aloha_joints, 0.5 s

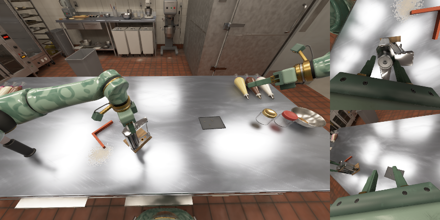R joints 93 75 -77 88 -80 69 -42, 569 -383 313, 49 56 -67, 57 -79 -25, 42. L joints 88 40 -83 113 -134 111 155, 445 150 181, 0 -4 -100, 87 49 -2, 51. Torso joints 303. Base. Head 0 46. Camera 160 0 579, 69 0 -72, 0 -100 0
[1.530, 0.704, -1.444, 1.969, -2.331, 1.941, 2.707, 0.47, 1.617, 1.310, -1.346, 1.543, -1.393, 1.206, -0.741, 0.38, 0.303, 0.000, 0.000, 0.000, 0.000, 0.807]

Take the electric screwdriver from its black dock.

[1.609, 0.703, -1.416, 1.979, -2.285, 2.015, 2.684, 0.42, 1.617, 1.311, -1.346, 1.543, -1.393, 1.206, -0.741, 0.38, 0.303, 0.000, 0.000, 0.000, -0.002, 0.808]
